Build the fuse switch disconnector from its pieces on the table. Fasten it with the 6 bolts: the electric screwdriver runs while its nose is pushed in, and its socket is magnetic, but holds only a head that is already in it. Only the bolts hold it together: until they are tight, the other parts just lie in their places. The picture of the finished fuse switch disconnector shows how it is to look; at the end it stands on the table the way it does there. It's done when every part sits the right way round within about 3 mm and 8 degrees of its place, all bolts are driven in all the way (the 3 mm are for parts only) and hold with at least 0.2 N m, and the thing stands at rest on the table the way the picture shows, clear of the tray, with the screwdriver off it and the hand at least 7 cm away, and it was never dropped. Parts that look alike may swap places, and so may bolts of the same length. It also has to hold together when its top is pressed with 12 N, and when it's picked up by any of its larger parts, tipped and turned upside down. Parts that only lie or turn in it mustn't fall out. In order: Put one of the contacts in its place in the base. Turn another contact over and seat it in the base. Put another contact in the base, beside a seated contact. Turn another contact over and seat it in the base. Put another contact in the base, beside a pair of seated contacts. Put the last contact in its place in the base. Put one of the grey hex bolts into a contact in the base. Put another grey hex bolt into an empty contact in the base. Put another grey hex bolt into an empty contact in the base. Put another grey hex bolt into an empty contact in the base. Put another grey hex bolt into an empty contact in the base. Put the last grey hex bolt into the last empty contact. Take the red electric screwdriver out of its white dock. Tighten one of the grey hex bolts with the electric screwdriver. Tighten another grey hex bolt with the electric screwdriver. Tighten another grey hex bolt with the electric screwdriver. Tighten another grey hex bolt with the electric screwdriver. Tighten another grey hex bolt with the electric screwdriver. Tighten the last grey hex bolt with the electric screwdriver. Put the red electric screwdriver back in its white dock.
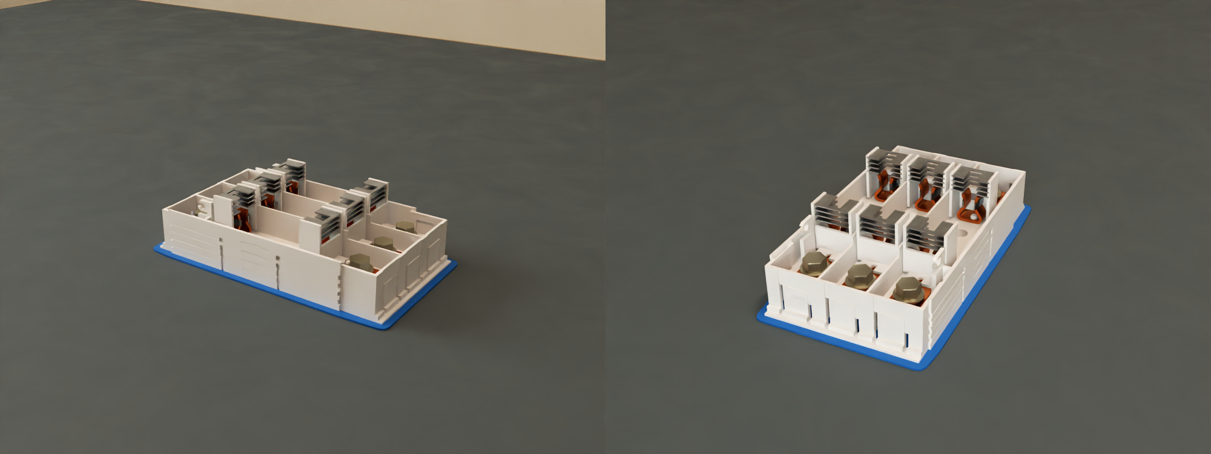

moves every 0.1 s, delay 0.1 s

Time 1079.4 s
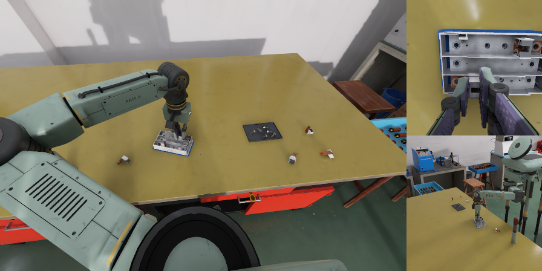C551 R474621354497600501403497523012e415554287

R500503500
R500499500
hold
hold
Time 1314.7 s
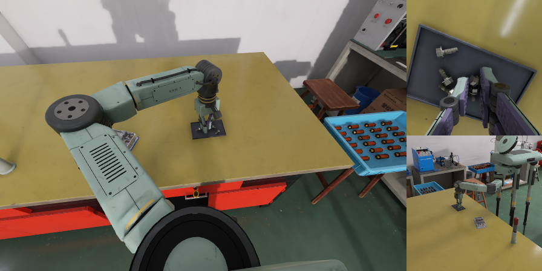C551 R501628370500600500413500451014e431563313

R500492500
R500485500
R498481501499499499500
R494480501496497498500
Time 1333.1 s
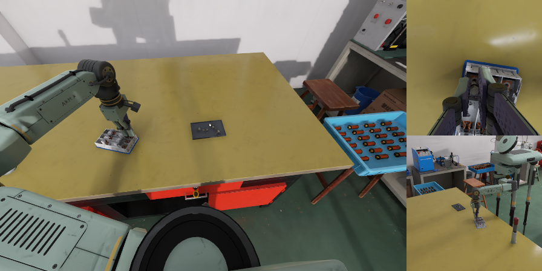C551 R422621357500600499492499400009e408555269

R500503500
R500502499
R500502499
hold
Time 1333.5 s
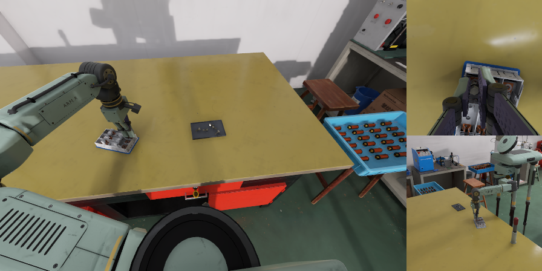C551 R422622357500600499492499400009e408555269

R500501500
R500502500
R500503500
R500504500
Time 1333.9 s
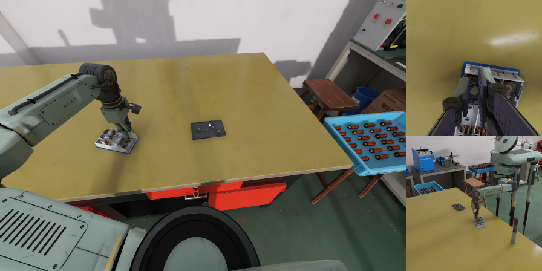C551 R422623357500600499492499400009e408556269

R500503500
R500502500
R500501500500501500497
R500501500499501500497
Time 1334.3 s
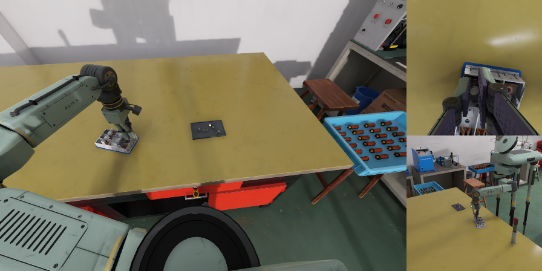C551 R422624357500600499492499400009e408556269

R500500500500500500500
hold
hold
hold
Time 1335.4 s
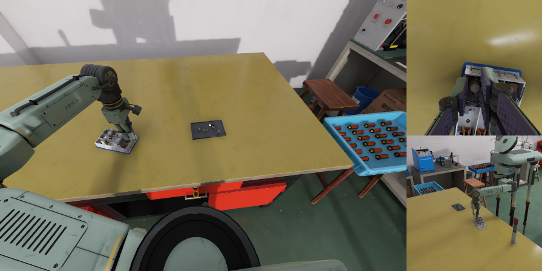C551 R422624357500600499492499400016e408556269

hold
hold
hold
hold
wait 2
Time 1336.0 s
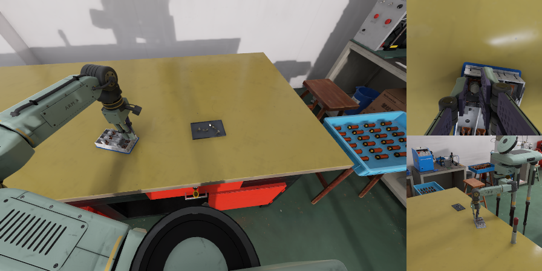C551 R422624357500600499492499400016e408556269

hold
hold
hold
hold
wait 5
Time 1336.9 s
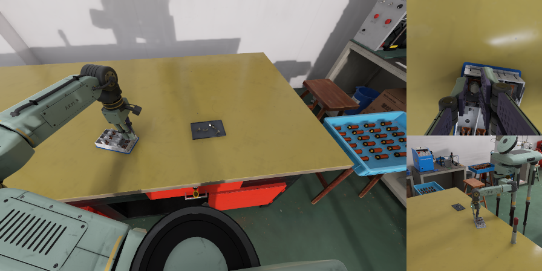C551 R422624357500600499492499400016e408556269

hold
hold
hold
hold
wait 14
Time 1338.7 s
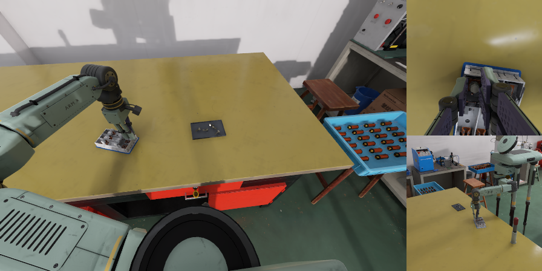C551 R422624357500600499492499400016e408556269

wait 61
R499498500
R499494500
R500488500
R502484500
R507482501
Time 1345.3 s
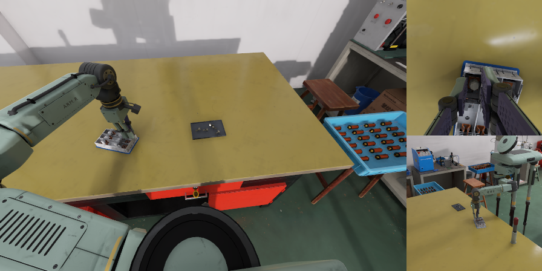C551 R422620357500600499492499400017e408555268

R515482502500501500500
R527486505500501501500e505488509
R536493506500501501504
R544498507500501502500
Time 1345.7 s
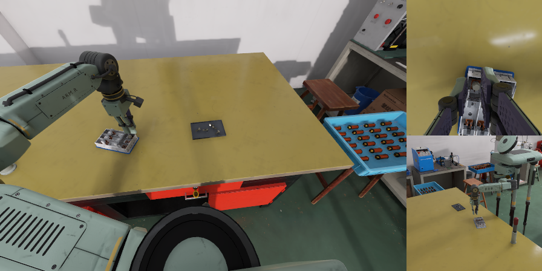C551 R430614358499600499491499400017e410551272

R546501508500502502500e508493520
R549502509500502502500
R549503509500502502500
R550503509e513495527
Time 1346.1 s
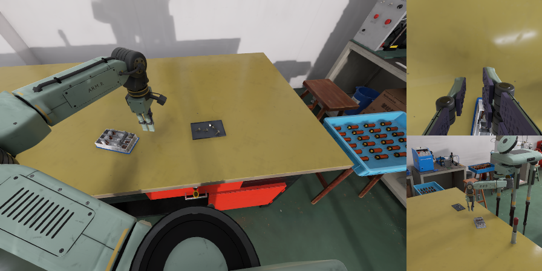C551 R449615361496600499489498401021e414548282

R550502508501501501500
R551501508501502501500
R550501507501502502500
R550502507501502502500e516510534
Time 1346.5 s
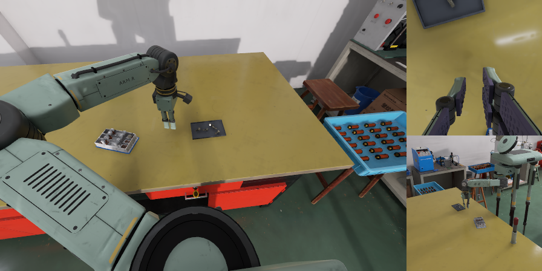C551 R470615364494600500487499401021e421546294

R549502507
R549503508501501501500
R548504507501502502500
R541506506
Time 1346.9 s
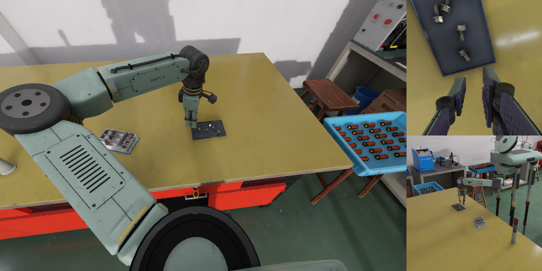C551 R490617367491600501485500401021e430550308

R533507505501501501500e521500521
R521508503
R511506502
R504503501
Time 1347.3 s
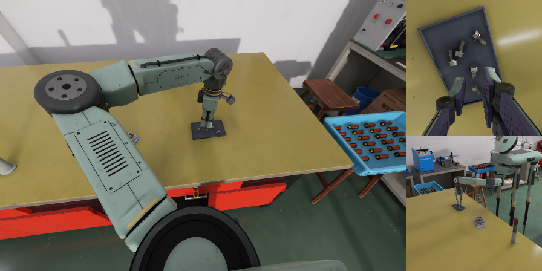C551 R502619368489599502484500401021e436550314

hold
hold
hold
hold
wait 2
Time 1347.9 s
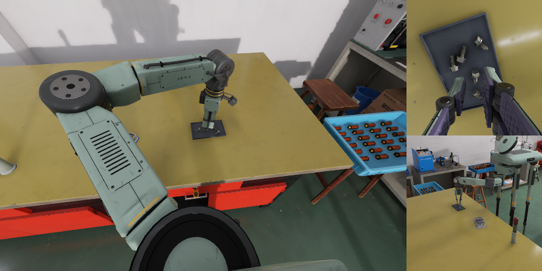C551 R503619369490599502484500401021e436550314

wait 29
R500501500
R500503500
R500505500
R500509499500499500500
R499513499500498500500
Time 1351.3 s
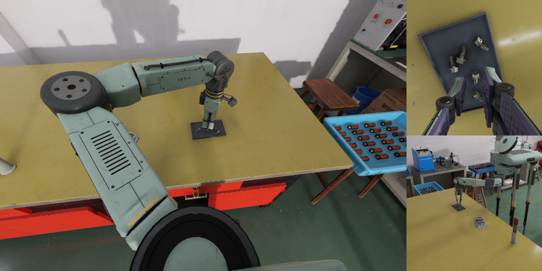C551 R503621369490599502484500401021e436551314

R500515498500498500500
R501515498
R501513499500499500500
R500509500
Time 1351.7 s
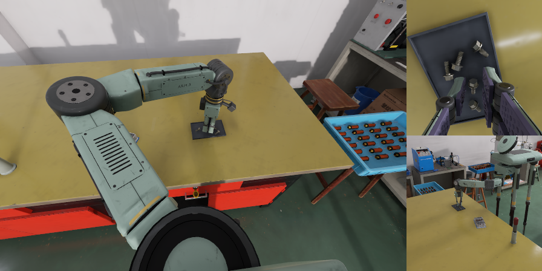C551 R503628368490599502486500401021e436554315

R500506500
R500503500
R500502500
R500501500500500500488
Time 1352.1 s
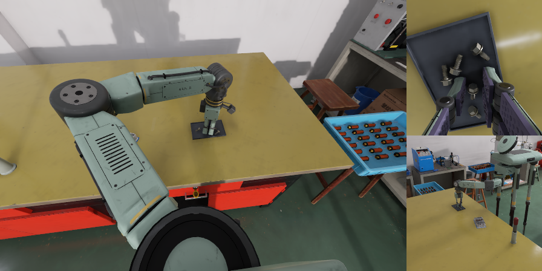C551 R503629368490599502487500401021e436555316

R500500500
hold
hold
hold
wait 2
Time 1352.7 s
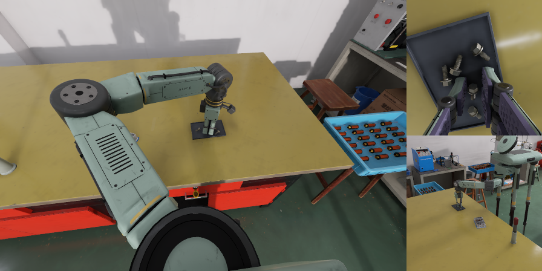C551 R503629368490599502487500401015e436555316

hold
R500500500500500500494
hold
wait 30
R500497500
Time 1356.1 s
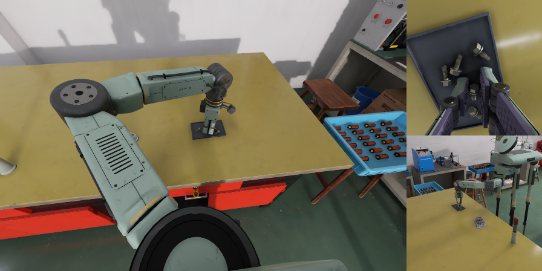C551 R503629368490599502487500401014e436555316

R500493500e501493499
R499486500
R499481500
R500476501
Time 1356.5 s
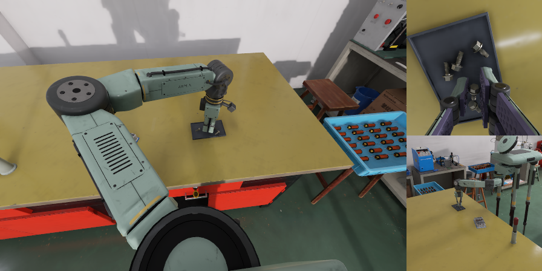C551 R503626368490599502487500401014e436553315

R500473501
R497473502500500497500
R491479502499500494500e489496487
R483486503498500489500
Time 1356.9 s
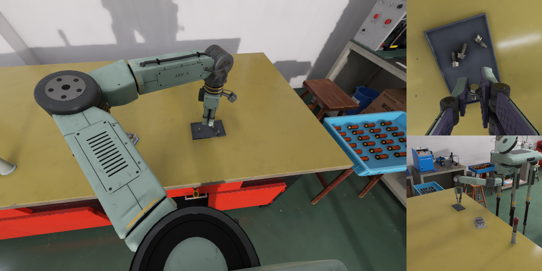C551 R502615369492600502487501401014e435550313

R476490504497500484500
R469495504497500480500
R466499505497500478500
R465501506497500476500e472536472
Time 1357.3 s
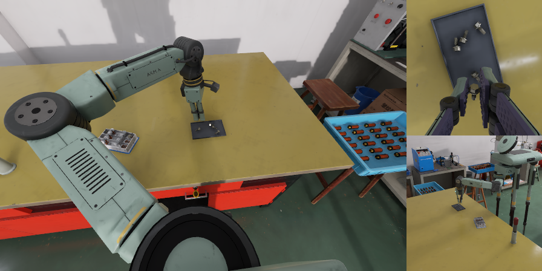C551 R490611370520598497487500401014e422559301

R465501507497500476500
R466501507497500477500
R467503506497501477500
R466503506497501476500
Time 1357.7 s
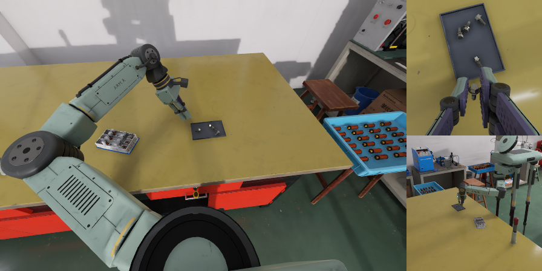C551 R476612373551586493486500401014e415575293

R467503506497500477500
R466503506497500477500
R467503505497500477500
R469504505497501478500e508520509
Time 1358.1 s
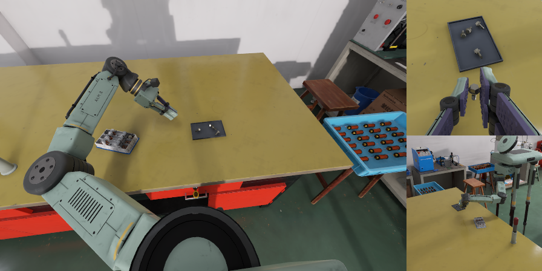C551 R463613375574567490486501401014e415585292

R469505505497501478500
R474508505497501481500
R481512504497500485500
R489517502498500491500
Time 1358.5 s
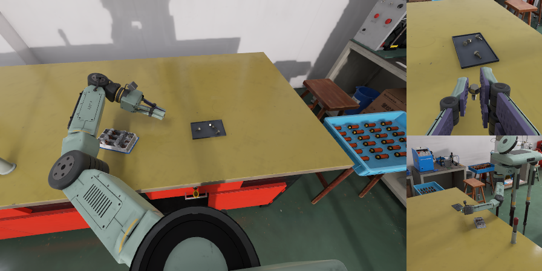C551 R451615378591540487485500401014e421594299

R494521501499500495500
R497520501
R498519501
R500514500
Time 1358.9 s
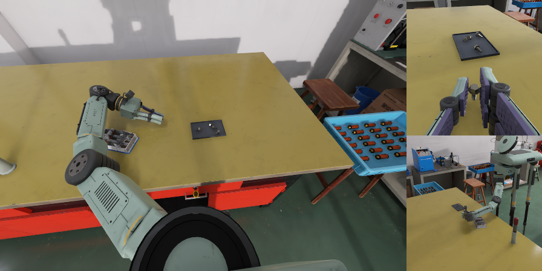C551 R449623378593535486485500401014e424598302

R501511500
hold
hold
hold
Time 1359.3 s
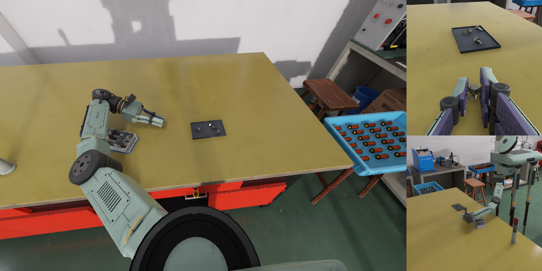C551 R449626378592536486485500401014e425599302

R500500500
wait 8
R500501500499500500500
R500502500498500500500
R500503501498500500500
R500503501498500500500
R501503500
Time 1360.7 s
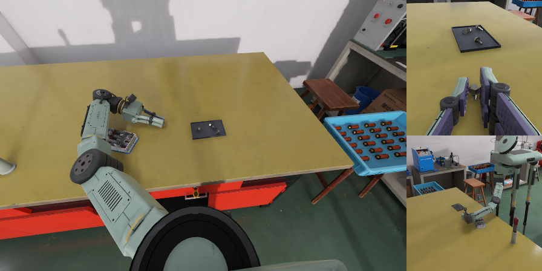C551 R449627378592535486485498401014e426599304

hold
R500500500
hold
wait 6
R500500500500500500514
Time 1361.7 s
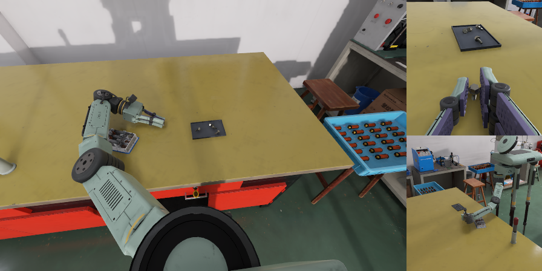C551 R449628378592535485485497401014e426599304

R500500500500500500508
hold
hold
hold
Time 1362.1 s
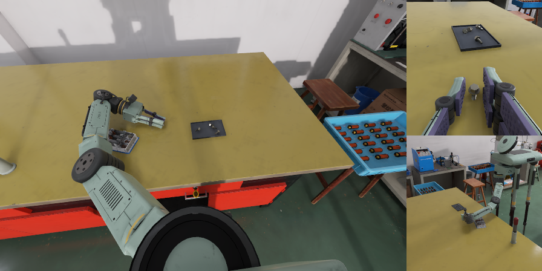C551 R449628378592535485485497401022e426599304

R501499500500500503500
R501499499501500507500
R501498499501499512500
R500498499501498516500
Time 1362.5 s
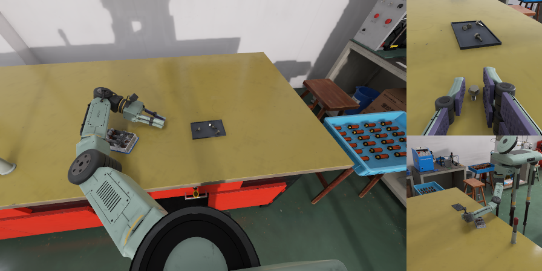C551 R449627378589544486486497401022e423597301

R501497500502497518500
R502497500502497519500
R502497500502498520500
R502498500502498520500e490478489
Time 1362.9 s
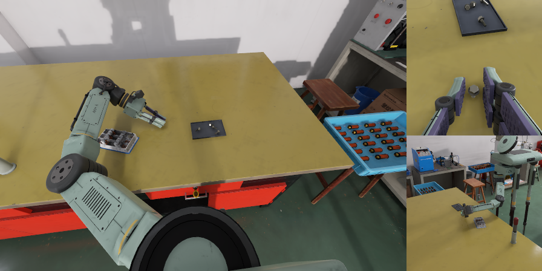C551 R450626378574566490490496401022e418592295

R502498500502498520500
R502498499502498520500
R503499499502498520500
R502499500502498520500
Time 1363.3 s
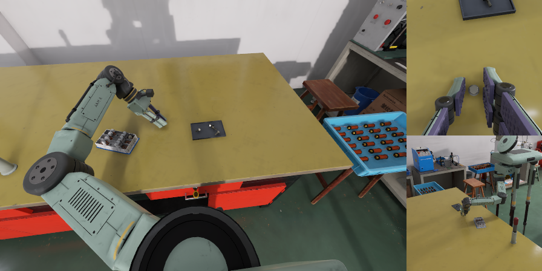C551 R451627378553585495494497400022e414584291

R503499500501498520500e498476499
R503500500501498520500
R503500500502499519500
R503500500502499519500
